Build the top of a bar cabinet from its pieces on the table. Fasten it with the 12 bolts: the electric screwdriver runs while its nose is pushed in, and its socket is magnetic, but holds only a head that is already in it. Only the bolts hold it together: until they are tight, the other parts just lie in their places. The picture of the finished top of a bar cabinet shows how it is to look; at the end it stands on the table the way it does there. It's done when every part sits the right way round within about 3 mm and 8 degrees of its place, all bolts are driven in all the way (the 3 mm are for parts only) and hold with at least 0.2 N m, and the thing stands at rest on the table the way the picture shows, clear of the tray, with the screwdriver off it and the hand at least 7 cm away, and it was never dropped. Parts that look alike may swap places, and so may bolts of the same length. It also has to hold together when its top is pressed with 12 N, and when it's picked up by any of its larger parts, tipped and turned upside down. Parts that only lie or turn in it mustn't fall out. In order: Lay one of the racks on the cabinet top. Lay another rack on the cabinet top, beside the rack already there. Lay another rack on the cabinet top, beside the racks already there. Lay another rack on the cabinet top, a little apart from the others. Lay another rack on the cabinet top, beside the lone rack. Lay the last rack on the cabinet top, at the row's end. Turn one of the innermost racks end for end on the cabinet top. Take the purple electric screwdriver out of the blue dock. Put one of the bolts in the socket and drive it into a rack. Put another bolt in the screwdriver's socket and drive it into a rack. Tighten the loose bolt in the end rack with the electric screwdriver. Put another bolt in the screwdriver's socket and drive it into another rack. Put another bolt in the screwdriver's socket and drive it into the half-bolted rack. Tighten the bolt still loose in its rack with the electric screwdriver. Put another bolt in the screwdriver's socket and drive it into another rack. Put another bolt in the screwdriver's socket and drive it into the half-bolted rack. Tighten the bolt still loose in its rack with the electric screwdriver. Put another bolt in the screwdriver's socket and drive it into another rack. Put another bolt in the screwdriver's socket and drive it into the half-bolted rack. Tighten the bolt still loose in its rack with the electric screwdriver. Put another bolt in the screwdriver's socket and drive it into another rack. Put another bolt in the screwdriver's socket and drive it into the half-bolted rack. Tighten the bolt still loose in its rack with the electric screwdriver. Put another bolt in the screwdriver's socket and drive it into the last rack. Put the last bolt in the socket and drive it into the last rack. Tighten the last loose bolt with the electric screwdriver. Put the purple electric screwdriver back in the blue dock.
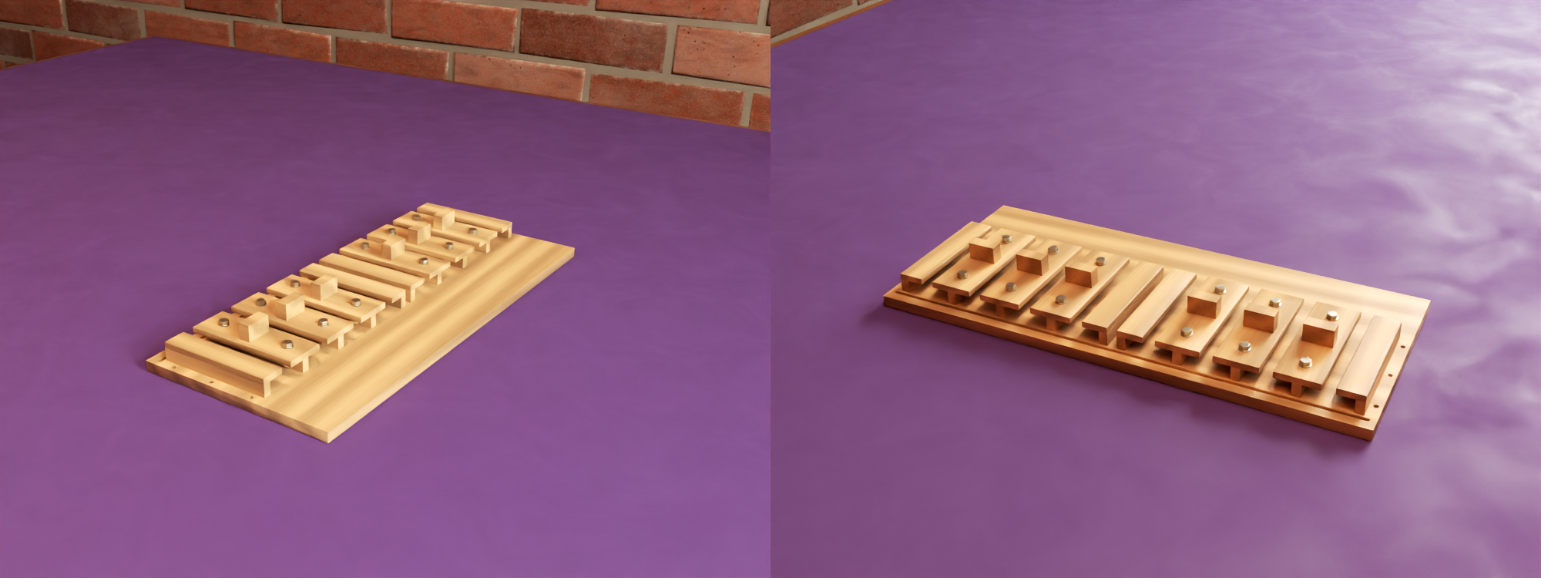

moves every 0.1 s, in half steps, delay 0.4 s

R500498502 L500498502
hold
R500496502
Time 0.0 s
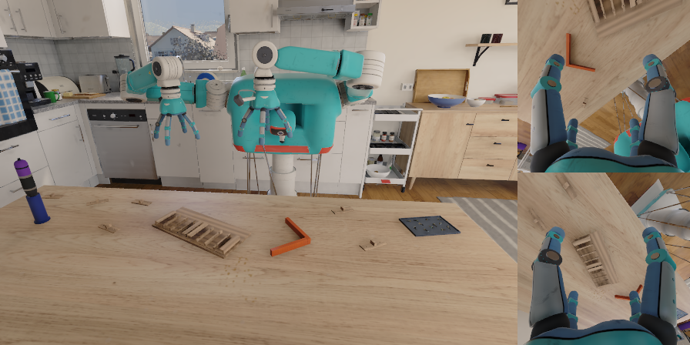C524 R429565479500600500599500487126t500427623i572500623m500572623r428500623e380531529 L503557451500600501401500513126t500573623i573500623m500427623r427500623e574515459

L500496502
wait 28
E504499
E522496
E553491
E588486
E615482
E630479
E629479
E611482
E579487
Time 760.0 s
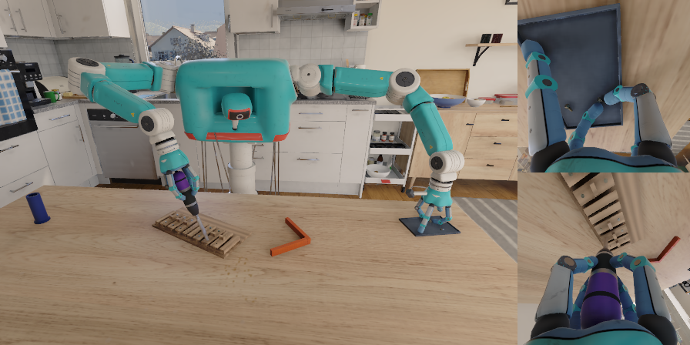C524 R445594429533592480591463479029t500480623i520500621m500522622r478500622e369517472 L640634448500600500432501574008t500511611i593500612m500489611r409500613e620531497

R499500502499500498500t501517491i470509482m505468481r528509483 Lt500502501i502500498
Rt501517491i470509482m505468481r528509483
Rt501517491i470509482m505468481r529509483 Lr497500497
Rt501517491i470509482m505468481r529509483 Lm500499501r497500497
Rt501517491i470509482m505468481r529509483 Lr497500497
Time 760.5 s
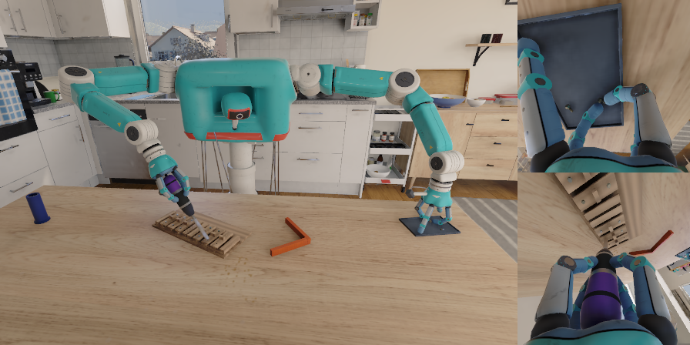C524 R439598433548583471583447483029t500479623i520500621m500522622r478500622e357523480 L640635448501600500432501574008t500510611i595500609m500489611r410500614e620531497

Rt501517491i470509482m505468481r529509483 Lr498500498
Rt501517491i470509482m505468481r529509483
Rt501517491i470509482m505468481r529509483 Lt500502502m500498501
Rt501517491i470509482m505468481r529509483 Lr498500498
Rt501517491i470509482m505468480r529509482 Lr498500498
Rt501517491i470509482m505468480r529509482 Lr498500498
Rt501517491i471509482m505468481r529509483
R501496498t501518491i471509482m505468481r529509482
R500492500t501518491i470509482m505468481r529509483 L499502502t500503502r496500497
R498488501t501518491i470509482m505468481r529509483 Lt500496501m500504501r494500495
R494482505t501518491i470509482m505468480r529509482 L499504502
R492478506t501518491i469508480m505466479r529509482 Lt500495500m500505500
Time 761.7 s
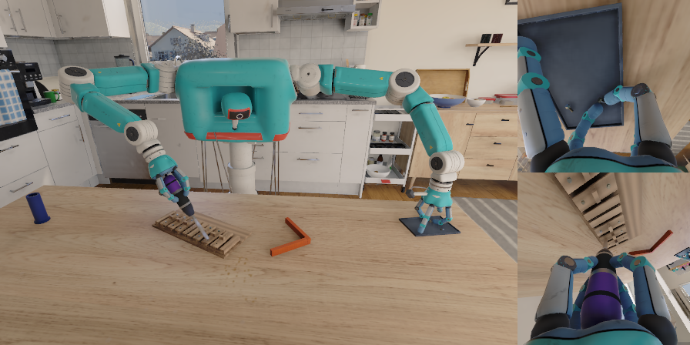C524 R439598433548583471583446484029t500479623i520500621m500522622r478500622e357523481 L640635448501600500432501574009t500511611i596500608m500489611r410500614e620531497

R492476506t501518491i469508480m505466478r529509482 Lt500495500m500505500
R494478505t501518491i469509481m505466479r529509483 Lm500504501
R494484505t501518491i470509481m505468480r529509482 Lt500500499i499500501m500501499
R497488503t501518491i470509481m505468480r529509482 Lt500498498i496500503m500505496r501500501
Rt501518491i470509481m505467479r529509482 Li495500504r503500503
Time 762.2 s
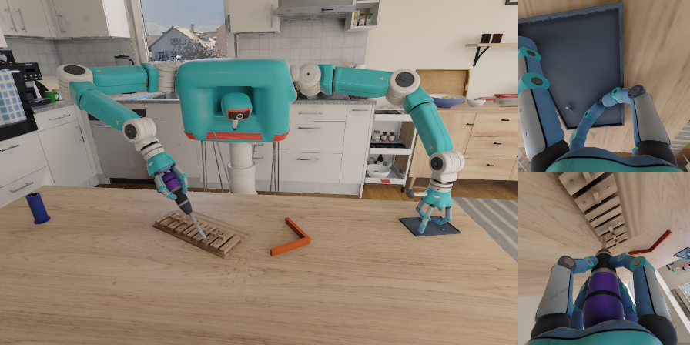C524 R438596434548583471583447484029t500479623i520500622m500522622r478500622e355521482 L640635448501600500432501574000t500507611i596500608m500493611r405500610e620531497

R502494501t501518491i470509481m505467479r529509482 Li495500504r504500504
Rt501518491i470509481m505467479r529509482 Lt500497499i495500504m500505498r504500504
Rt501518491i470509481m505467479r529509482
Rt501518491i470509481m504467479r529509482 Li495500504r502500502
Rt501518491i470509481m504467479r529509482 L499500504i495500504m500505497
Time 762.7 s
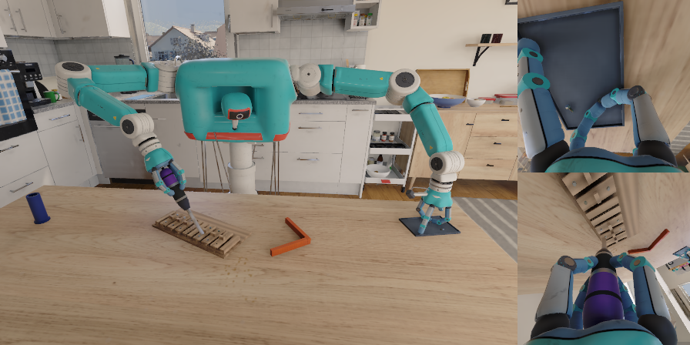C524 R437593434548583471583447483029t500479623i520500622m500522622r478500622e354519483 L640635448501600500432501574000t500505610i594500610m500494610r405500610e620531497

Rt501518491i470509481m504467479r529509482 L499496504i495500504r502500501
Rt501518491i470509481m504467479r529509482 L499492504i495500504r501500501
Rt501518491i470509481m504467479r529509482 L499488502t500496497i495500504
Rt501518491i470509481m504467479r529509482 L501486502i495500504m500507495r500500499
Rt501518491i470509481m504467479r529509482 L502484501t500496497r501500501
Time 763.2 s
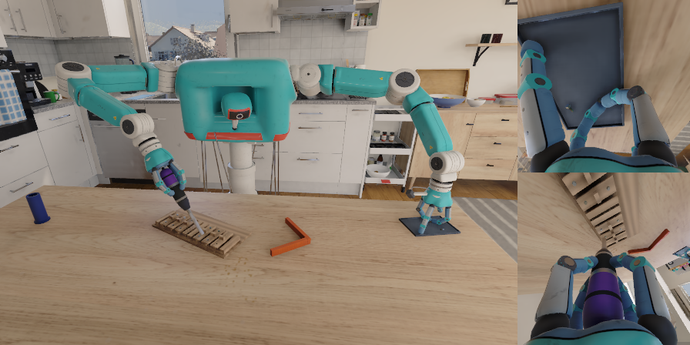C524 R437593434548583471583447483029t500479623i520500622m500522622r478500622e354519483 L640635448500600499432501574000t500505610i592500612m500494611r409500613e620531497

Rt501518491i470509481m504467479r529509482 L500488500t500495496m500508494r502500502
Rt501518491i470509481m504467479r529509482 Lr506500504
Rt501518491i470509481m504467479r529509482 Lr504500503
Rt501518491i470509481m504467479r529509482 Lr503500502
Rt501518491i470509481m504467479r529509482 Lr502500501
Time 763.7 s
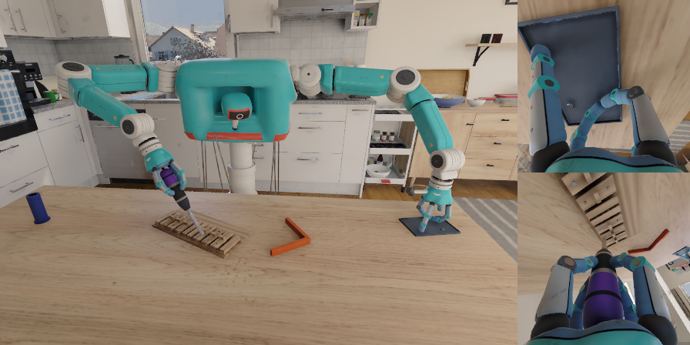C524 R437593434548583471583447483029t500479623i520500622m500522622r478500622e354519483 L640632448501600500432500574000t500505611i587500616m500494611r412500615e621529498

Rt501518491i470509481m504467479r529509482 Lt500496497m500507495r501500500
Rt501518491i470509481m504467479r529509482 Li499500500m500506496
Rt501518491i470509481m504467479r529509482 Lt500497498r502500501
Rt501518491i470509481m504467479r529509482 Li501500500m500505497r503500502
Rt501518491i470509481m504467479r529509482 Li498500501m500504497
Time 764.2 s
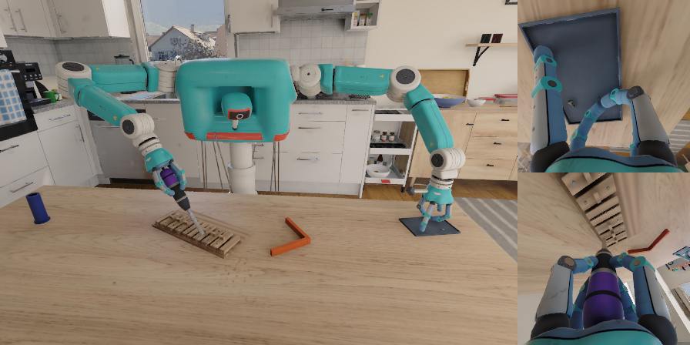C524 R437593434548583471583447483029t500479623i520500622m500522622r478500622e354519483 L640632448501600500432500574000t500505610i585500617m500494611r417500618e621529498

Rt501518491i470509481m504467479r529509482 Lt500498498i497500502r501500500
Rt501518491i470509481m504467480r530509482 Li498500501r499500499
Rt501518491i470509481m504467480r530509482 Lm500503498r498500498
Rt501518491i470509481m504467479r530509482 Lt500498499
Rt501518491i470509481m504467479r530509482 Lr498500499
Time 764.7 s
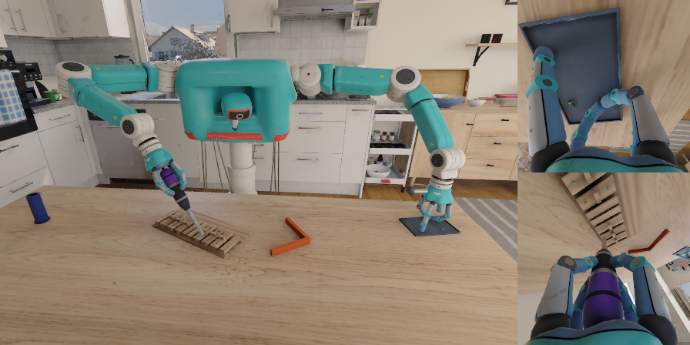C524 R437593434548583471583447483029t500479623i520500622m500522622r478500622e354519483 L640632448501600500432500574000t500505611i584500618m500494611r420500620e621529498

Rt501518491i470509481m504467479r530509482
Rt501518491i470509481m504467479r530509482 Li501500499
Rt501518491i470509481m504467479r530509482 L499492502r499500499
Rt501518491i470509481m504467479r530509482 L499486502
Rt501518491i470509481m504467479r530509482 L499474502
Rt501518491i470509481m504467479r530509482 L498464501
Rt501518491i470509481m503467479r530509482 L482462503501504504500i501500500
Rt501518491i470509481m503467479r530509482 L463466504502508509500
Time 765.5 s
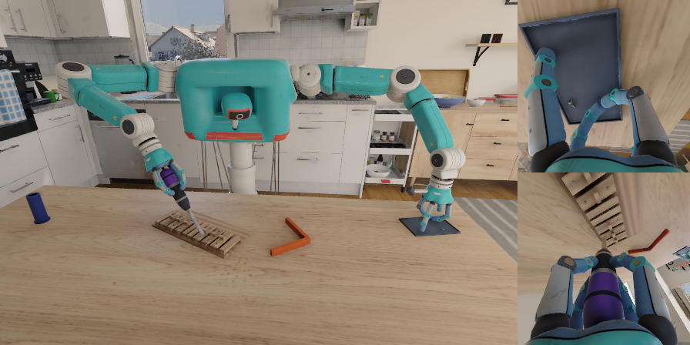C524 R437593434548583471583447483029t500479623i520500622m500522622r478500622e354519483 L640632448500600500432500574000t500505610i583500618m500495611r417500618e621529498

Rt501518491i470509481m503467479r530509482 L441474503500512513500
Rt501518491i470509481m503467479r530509482 L419480505501516517500
Rt501518491i470509481m503467479r530509482 L406484508500520521500
Rt501518491i470509481m503467479r530509482 L404484507500520523500i501500499
Rt501518491i470509481m503467479r530509482 L402486507500520523500
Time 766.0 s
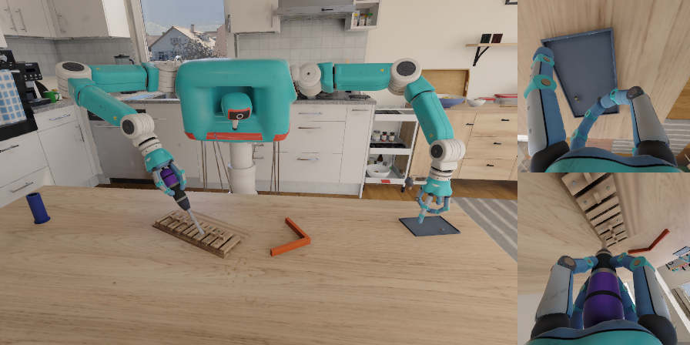C524 R437593434548583471583447483029t500479623i520500622m500522622r478500622e354519483 L636624448498600500435498576000t500505610i584500617m500495611r416500617e621523500

Ri470509481m503467479r530509482 L400486506500518521500
Ri470509481m503467479r530509482 L398486506498518522500i499500500
Ri470509481m503467479r530509482 L398486507496520522500i499500500
Ri470509481m503467479r530509482 L399486510496520522500
Ri470509481m503467479r530509482 L402486509496518522500
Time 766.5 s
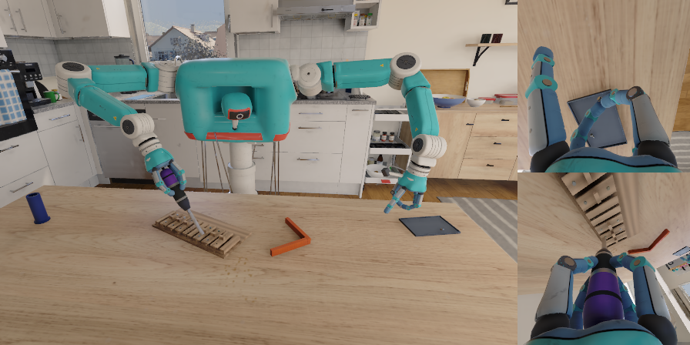C524 R437593434548583471583447483029t500479623i520500622m500522622r478500622e354519483 L611621450480598502450488586000t500505610i585500617m500495611r416500617e622519502

Ri470509481m503467479r530509482 L402488509495518524500
Ri470509481m503467479r530509482 L402488507495518524500e495514482
Ri470509481m503467479r530509482 L402486509494518521500
Ri470509482m503467479r530509482 L400486506492516521500
Ri470509482m503467479r530509482 L402486509491516522500
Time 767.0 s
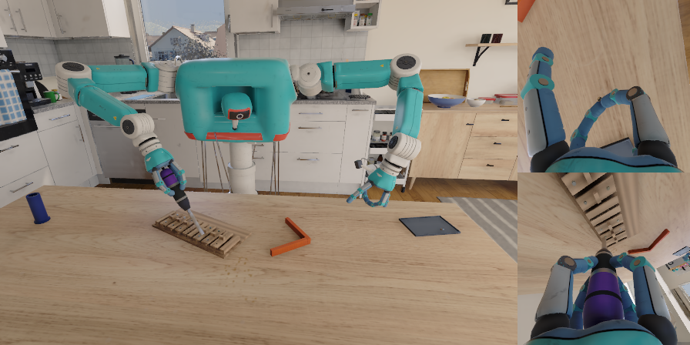C524 R437593434548583471583447483029t500479623i520500622m500522622r478500622e354519483 L584618451462592505469482593000t500505610i584500617m500495611r416500617e621520501

Ri470509482m503467479r530509482 L404486507491516522500
Ri470509481m503467479r530509482 L402486507491516522500
Ri470509481m503467479r530509482 L403486505491516524500
Ri470509481m503467479r530509482 L402486507489516524500
Ri470509481m503467479r530509482 L402486507489514522500
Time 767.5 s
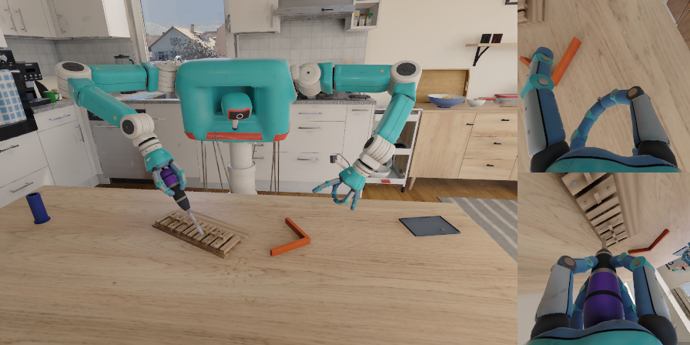C524 R437593434548583471583447483029t500479623i520500622m500522622r478500622e354519483 L556615453445583507488484598000t500504610i584500617m500495611r416500617e620526496

Ri470509481m503467479r530509482 L404484507489512522500e476540468
Ri470509481m503467479r530509482 L408484506489512522500
Ri470509481m503467478r530509481 L429488506491510516500
Ri470509481m503467478r530509481 L453492505493506510500
Ri470509481m503467479r530509481 L476494503
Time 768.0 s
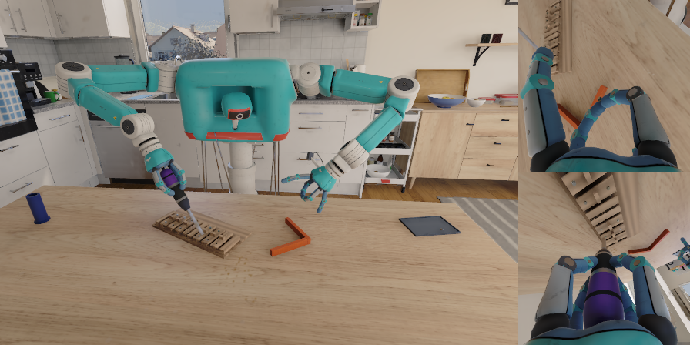C524 R437593434548583471583447483029t500479623i520500622m500522622r478500622e354519483 L530612454430571509505492600000t500504610i584500617m500495611r416500617e616537489

Ri470509481m503467479r530509481
Ri470509481m503467479r530509481 L499496502499500502500
Ri470509481m502467478r530509481
Ri470509481m502467478r530509481
Ri470509481m502467479r530509481
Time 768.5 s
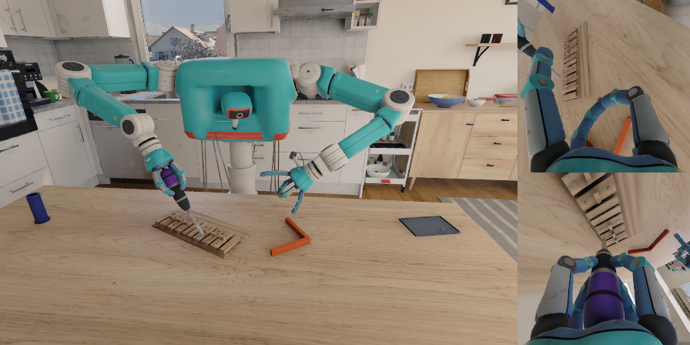C524 R437593434548583471583447483029t500479623i520500622m500522622r478500622e354519483 L513609455422562510513500599000t500504610i584500617m500495611r416500617e611545483

Ri470509481m502467479r530509481
R505492506501500498500i470509481m502467479r530509481
R509486513501500496500i470509481m502467478r530509481
R522478523502498492500i470509481m502467478r530509481
R536470534506498487500i470509481m502467479r530509481
R546466543509498484500i470509481m502467479r530509481
R549464548509500482500i470509481m502467479r530509481
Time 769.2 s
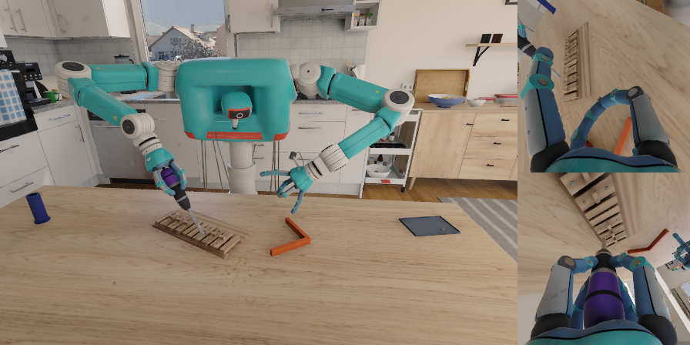C524 R437593435548583472582446483029t500479623i520500622m500522622r478500622e354519483 L513609455422561510513500599000t500504610i584500617m500495611r416500617e611545484

R550464548509498482500i470509481m502467479r530509481
R552464549509498482500i470509481m502467478r530509481
R553464547509498482500i470509481m502467478r530509481
R555464547509498482500i470509481m502467478r530509481
R553468545509498484500i471509481m502467479r530509481
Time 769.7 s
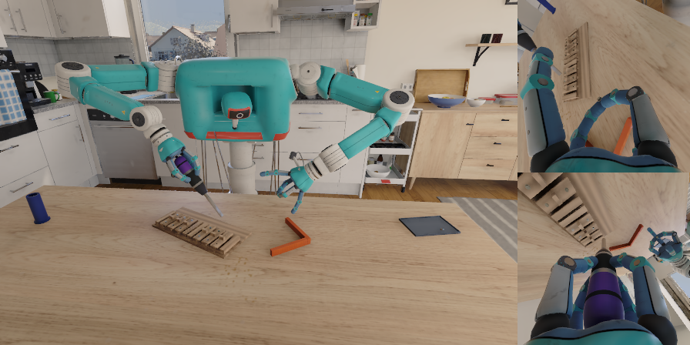C524 R448586445559577478575437480029t500479623i520500622m500522622r478500622e354519483 L513609455422561510513500599000t500504610i584500617m500495611r416500617e611545484

R553474539508498486500i471509481m502467479r530509481
R551482525507498490500i471509482m502467479r531509482
R550490515504498493500i471509481m502466478r531509481
R546498505i471509482m502466478r531509481
R544502500i471509482m502466479r531509481
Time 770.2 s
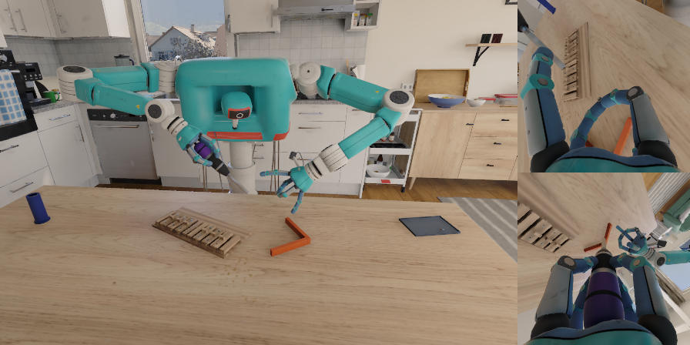C524 R463578457571569485565428475029t500479623i520500622m500522622r478500622e356522481 L513609455422561510513500599000t500504610i584500617m500495611r416500617e611545484

R538504497i471509482m502467479r531509481 Lm500504498
R532508499i471509482m502467479r531509481
R523506499i471509482m502467479r531509481
R513502500i471509482m502467479r531509481
R506500500i471509482m502467479r531509481
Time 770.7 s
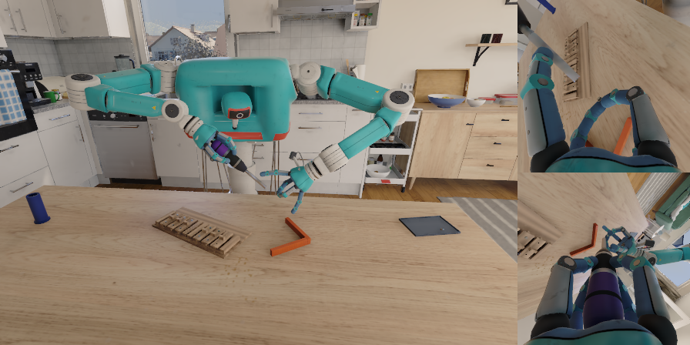C524 R476578459574566488562426474029t500479623i520500622m500522622r478500622e365527475 L513609455422561510513500599000t500504610i584500617m500495611r416500617e611545484

Ri471509482m502467479r531509481
Ri471509482m502467479r531509481
Ri471509482m502467479r531509481
Ri471509482m501467479r531509481
Ri471509482m501467479r531509481
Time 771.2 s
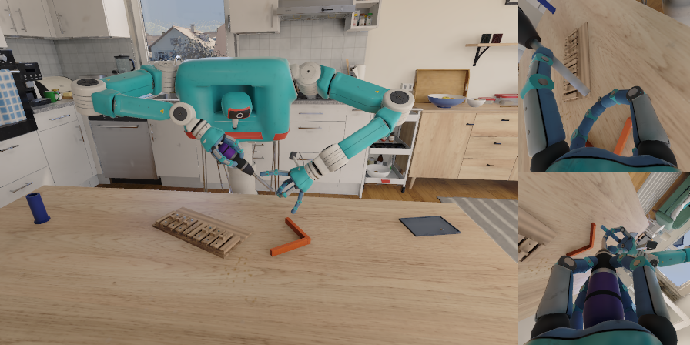C524 R480580458574566488562426474029t500479623i520500622m500522622r478500622e370531472 L513609455422561510513500599000t500505611i584500617m500495611r416500617e611545484

Ri471509482m501467479r531509481
Ri471509482m501467479r531509481
Ri471509482m501467479r531509481
Ri471509482m501467479r531509481
Ri471509482m501467479r531509481
Ri471509482m501467479r531509481
Ri471509482m501467479r531509481
Ri471509482m501467479r531509481
Ri471509482m501467479r531509481
R501496502i471509482m501467479r531509481
R503496505i471509482m501467479r531509481 Lm500504497
R505496506i471509482m501467478r531509480
R507498506i471509482m501467478r531509480
R508500507i471509483m501467479r531509481
R510500507i471509483m501467479r531509481
R508498507i471509483m501467479r531509481
R507498504i471509482m501467478r531509480
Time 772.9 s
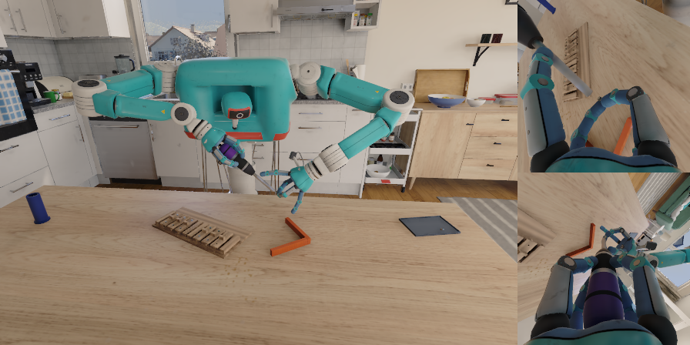C524 R481580459574566488562426474029t500479623i520500622m500522622r478500622e371531472 L513609455422561510513500599000t500505611i584500617m500495611r416500617e611545484

R504498501i471509482m501467478r531509480
R501498502494496500500i471509482m501467478r531509480
R501498504489490501500i472509482m501467479r531509480
R501496504487488502500i472509482m501467479r531509480
R501494502485488502500i472509482m501467479r531509480
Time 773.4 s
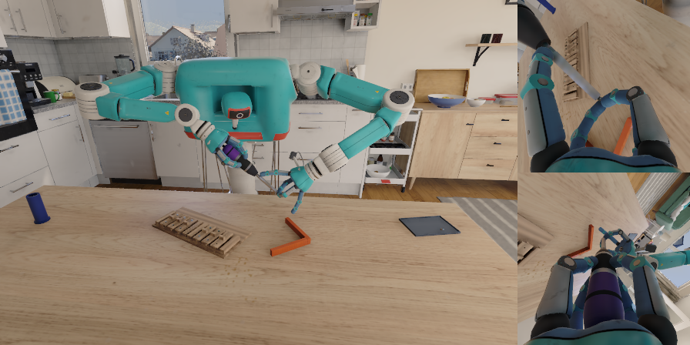C524 R483581460574566488562426474029t500479623i520500622m500522622r478500622e373534471 L513609455422561510513500599000t500505611i584500617m500495611r416500617e611545484

R502496501485488502500i472509483r531509481
R500496500485488502500i472509483r531509481e506482495 L499494502
R500496500485486502500i472509483r531509481
R499496502485486502500i472509482r532509480
R498498501485488502500i472509482r532509480
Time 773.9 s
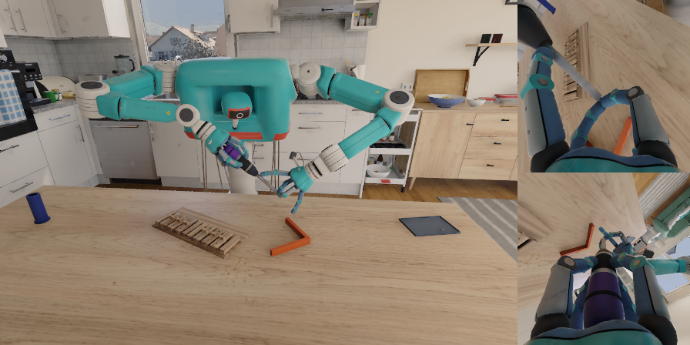C524 R484582460574566488565425488029t500479623i520500622m500522622r478500622e373532470 L513609455422561510513500599000t500505611i584500617m500495611r416500617e611545484

R499498504489492501500i472509482r532509480
R499498502502504499500i472509483r532509480
R501496502520516497500i472509483r532509480
R502494501535528496500i472509483r532509480
R502496501543536494500i472509483r532509480
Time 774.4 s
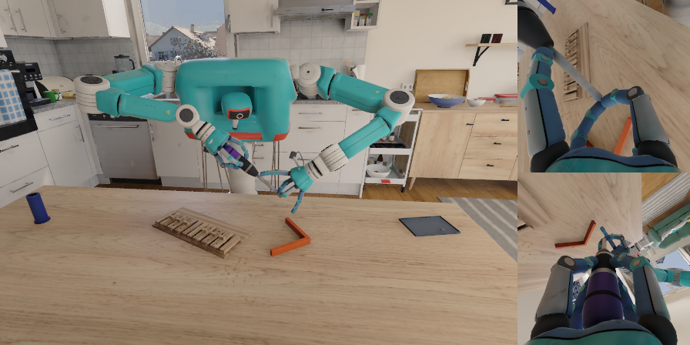C524 R483582460574566487567426506029t500479623i520500622m500522622r478500622e374529470 L513609455422561510513500599000t500505611i584500617m500495611r416500617e611545484

R502496499545540495500i472509483r532509480
R502494499545540495500i472509483r532509480
R502494499545540495500i472509483r532509480
R500494500537532496500i472509483r532509480
R501494502508508500500i472509483r532509480
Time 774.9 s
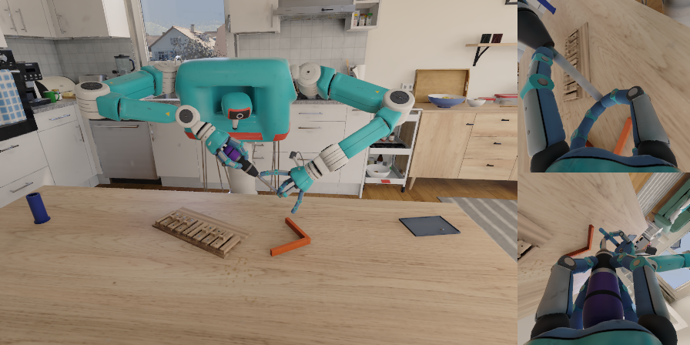C524 R483582460574566488562427472029t500479623i520500622m500522622r478500622e373533470 L513609455422561510513500599000t500505611i584500617m500495611r416500617e611545484

R503492503480482503500i472509483r532509480
R503492503463466506500i472509483r532509480
R501494502455460510500i472509483r532509480
R503494503453458509500i472509483r532509480
R503494503453458509500i472509483r532509480e512460489 Lt500497498
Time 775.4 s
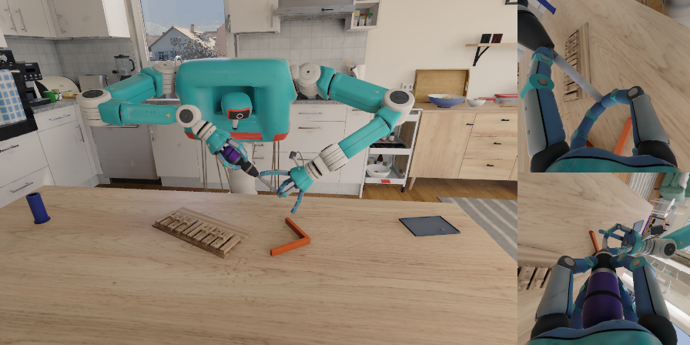C524 R484582459573568489551436443029t500479623i520500622m500522622r478500622e373539471 L513609455422561510513500599000t500505611i584500617m500495611r416500617e611545483

R503494505453458509500i472509483r532509480
R501494502460464509500i472509483r532509480
R501492502i472509483r532509480
R501492502504504501500i472509483r532509480
R499492502521520498500i472509483r532509480
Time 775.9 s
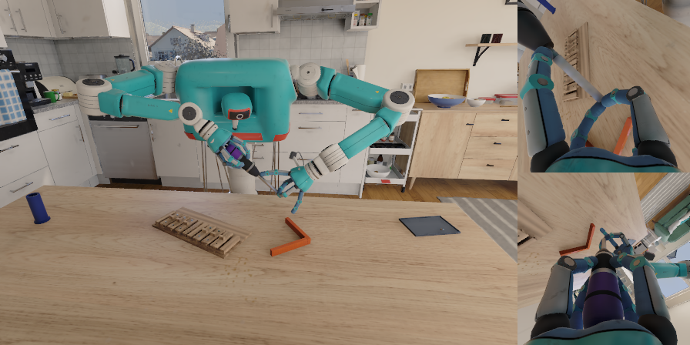C524 R485582460572569488569428494029t500479623i520500622m500522622r478500622e376530469 L513609455422561510513500599000t500505611i584500617m500495611r416500617e611546484

R496492499528528496500i472509483r532509480
R492492500529528494500i472509483r532509480
R487490500525526493500i472509483m500467478r532509480
R482490503519518491500i472509483r532509480
R480488503511510491500i473509484r532509480
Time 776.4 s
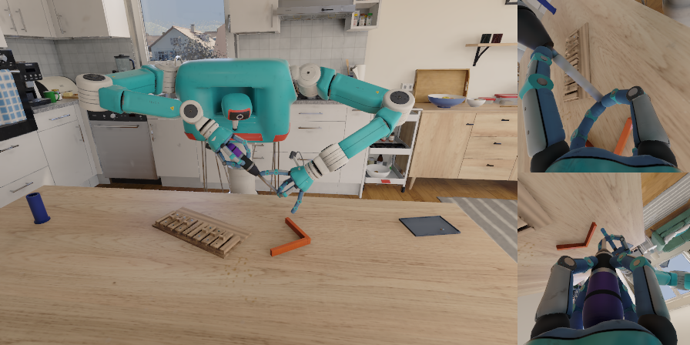C524 R485581460571570488570429499029t500479623i520500622m500522622r478500622e377527468 L513609455422561510513500599000t500505611i585500616m500495611r416500617e611546484

R485488500504506493500i473509483r532509480
R492488498i473509483m499467479r532509480 L499498502
R498490499500500500500i473509483m499467479r532509480
Ri473509484m499467479r532509480
Ri473509484m499467479r532509480
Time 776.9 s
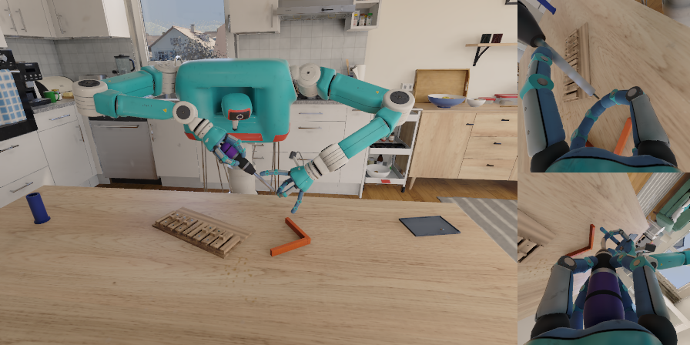C524 R481580460573567488563427474029t500479623i520500622m500522622r478500622e371531471 L513609455422561510513500599000t500504611i584500617m500495611r416500617e611546483

Ri473509484m499467479r532509480
Ri473509484m499467479r532509480
Ri473509484m499467479r532509480
R499494502i473509484m499467479r532509480
Ri473509484m499467479r532509480
Ri473509484m499467479r532509480
Ri473509484m499467479r532509480
Ri473509484m499467479r532509480
Ri473509484m499467479r532509480
Ri473509484m499467479r532509480
Ri473509484m499467479r532509480
Ri473509484m499467479r532509480
Ri473509484m499467479r532509480
Ri473509484m499467479r532509480
Ri473509484m499467479r532509480
Ri473509484m499467479r532509480
Ri473509484m499467479r532509480
Ri473509484m499467479r532509480
Ri473509484m499467479r532509480
Ri473509484m498467479r532509480
Ri473509484m498467479r532509480
Ri473509484m498467479r532509480
Ri473509484m498467479r532509480
Ri473510484m498467479r532509480
Ri473510484m498467479r532509480
Ri473510484m498467479r532509480
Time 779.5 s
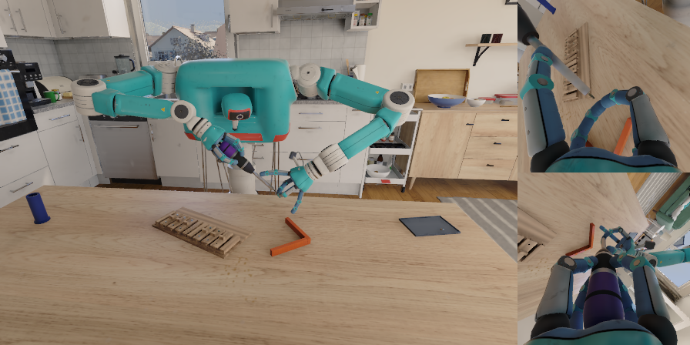C524 R481579459573567488563426474029t500479623i520500622m500522622r478500622e370531471 L513609455422561510513500599000t500504611i584500617m500495611r416500617e611546483

Ri473510484m498467479r532509480
Ri473510484m498467479r532509480
Ri473510484m498467479r532509480
Ri474510484m498467479r532509480
Ri474510484m498467479r532509480
Ri474510484m498467479r532509480
Ri474510484m498467479r532509480
Ri474510484m498467479r532509480
Ri474510484m498467479r532509480
Ri474510484m498467479r532509480
Ri474510484m498467479r532509480
R495496503i474510485m498467479r532509480 L504494501t500500499i502500499m500502498r498500499
R487500502i474510485m498467479r532509480 L509490498t500504500i507500496m500497500r493500495
R478498496501500504500i474510485m498467479r532509480 L519486499501500498500t500508501i510500493m500493501r489500493
R471494485503500511500i474510485m498467479r532509480e494458500 L528482498502498499500t500508501i510500493m500491501r489500492
R470488462503500524500i474510485m498467479r532509480 L532494497511490497500m500493501e511480514
R473482442504500537500i474510484m498467479r532509480 L535514496525480493500t500503500
R479476431504500543500i474510484m498467478r532509480 L535532494534470489500r498500498
R482484432506500543500i474510484m498467478r532509480 L534548498544462486500
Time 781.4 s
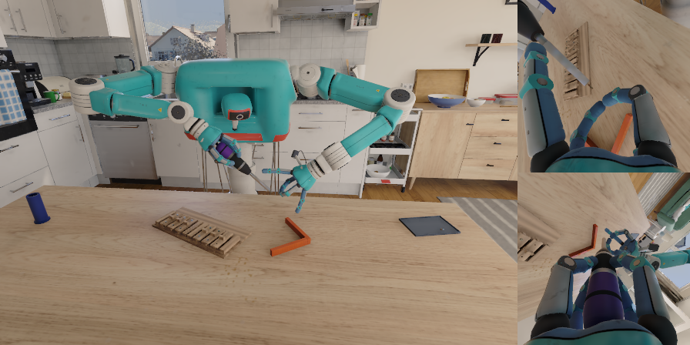C524 R477579458572568488564428474029t500479623i520500622m500522622r478500622e368530472 L515608455422562510513500599003t500509611i591500613m500492611r408500612e612544484

R485482429506500543500i474510484m498467478r532509480 L537536494546460484500
R485488429506500543500i474510485m497467479r532509480 L539520495546458486500
R490494428504500543500i474510485m497467479r532509480 L544508498544456486500
R492498429504500543500i474510485m497467479r533509480 L547502497544456484500
R493504433505500541500i474510484m497467478r533509479 L547498497544456484500
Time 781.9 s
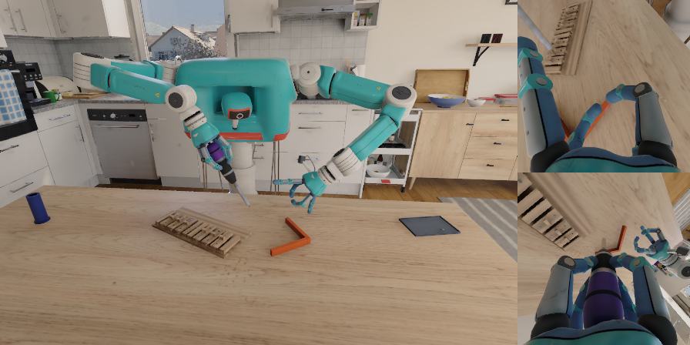C524 R470577442544589492585456471029t500479623i520500622m500522622r478500622e378512468 L525615453425566510487471595013t500513611i596500608m500487611r406500610e614542486

R493512440504500537500i474510485m497467479r533509480 L544496498544454486500
R496518457503502526500i474510485m497467479r532509480 L544494498542454485500
R499522477500502515500i474510485m497467479r532509480 L544496498542452485500
R498520493498500506500i474510485m497467479r532509480 L543496496541452487500e504470501
R498514499i474510485m497467479r532509480e508506500 L545496497541452487500
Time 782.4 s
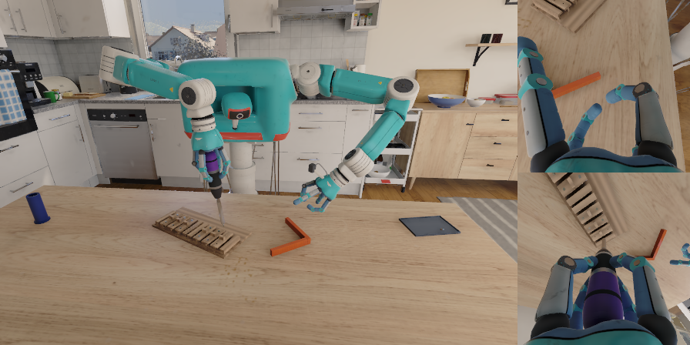C524 R467578423507600498595493470029t500479623i520500622m500522622r478500622e401509463 L537618452431572509447442562013t500513611i596500608m500487611r405500610e615536487

Ri474510485m497467479r533509480 L543496496539452487500e503476503
Ri474510485m497467479r533509479 L542496500539450487500
Ri474510485m497467479r532509480 L541496495537448486500
R499498502i474510485m497467479r532509480 L540500497537448486500
Ri474510485m497467479r532509480 L542498493537448486500
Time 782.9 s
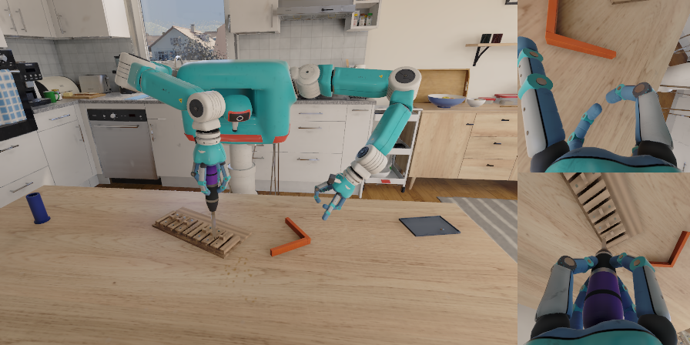C524 R466585418497600499595503470029t500479623i520500622m500522622r478500622e412514462 L549618451436577508424436508013t500513611i596500609m500487611r405500610e617529489

Ri474510485m497467479r533509479 L541498495536448485500
Ri475510485m497467479r533509479 L538498497536448485500
Ri475510485m497467479r532509480 L540498497533448487500
Ri475510485m497467479r532509480 L541498495533446487500e500484500
Ri475510485m497467479r532509480e501502498 L541498495533444487500
